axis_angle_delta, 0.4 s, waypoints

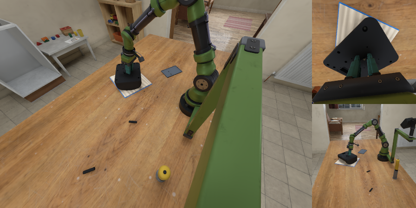R 458 13 107, 20 4 -98, -13 99 1, 23. Camera 16 436 537, 29 -51 -81, -87 -49 0

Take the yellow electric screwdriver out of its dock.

position: 0.0 0.0 1.0; rotation: -0.28 -0.96 0.04 0.7; gripper: 2.5
